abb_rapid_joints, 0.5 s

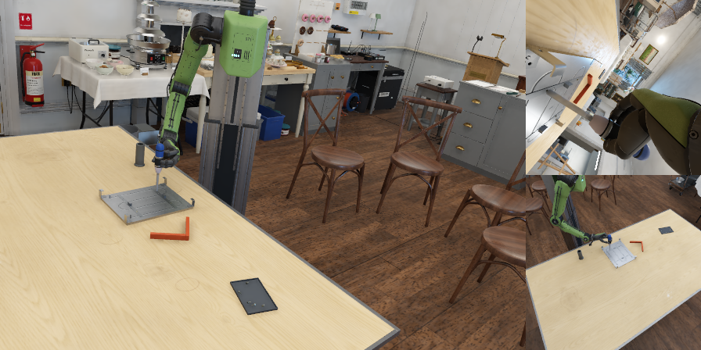R joints -30 15 89 31 -76, 377 -272 903, 87 -49 -2, 49 87 0, 24, tips 15 28 124, 24 67 125, 7 67 125, -10 43 56. Torso joints 848. Base. Camera 2087 -38 1657, -91 10 -40, 4 99 15
MoveAbsJ [-30.4,15.2,89.1,31.2,-76.4], vmax, fine, tool0;
g_MoveTo 24.3;
Set_thumb [14.6,27.5,123.7];
Set_index [23.8,66.8,124.9];
Set_middle [6.7,66.9,124.8];
Set_ring [-10.2,42.8,55.6];
Set_torso [848.2];
Set_base [0.0,0.0,0.0];

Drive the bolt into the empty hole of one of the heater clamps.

MoveAbsJ [-30.4,15.3,88.4,31.3,-76.4], vmax, fine, tool0;
g_MoveTo 9.9;
Set_thumb [19.6,63.6,107.7];
Set_index [21.6,49.1,119.0];
Set_middle [5.5,48.0,116.9];
Set_ring [-10.1,42.7,55.6];
